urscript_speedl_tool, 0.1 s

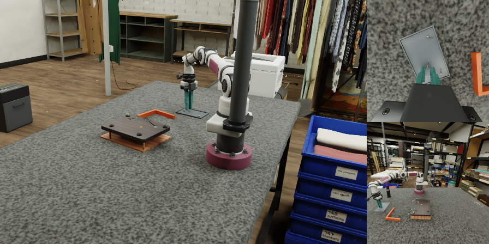R 53 560 1694, 4 100 -8, -84 -1 -54, 12. Camera 587, 2 36 93, 100 -4 0

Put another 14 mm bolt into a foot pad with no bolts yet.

speedl(in_tool([-0.001, 0.000, 0.010, 0.00, 0.00, 0.00]), a=5)
rq_move(215)
